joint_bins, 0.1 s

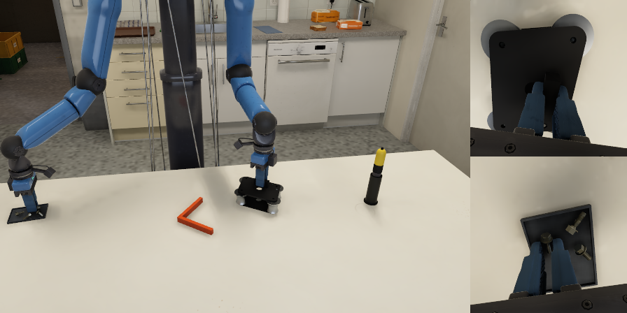R joints 50 14 58 0 -71 35, 344 -531 19, 0 -1 -100, 100 9 0, 13. L joints 6 -7 92 0 -85 47, 384 246 70, 0 0 -100, -80 60 0, 16. Torso joints 819. Base. Camera 1479 -25 802, -86 14 -49, 16 99 1

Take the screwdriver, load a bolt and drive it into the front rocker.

128 128 128 128 128 128 36 128 129 127 128 128 128 0 128 128 128 128
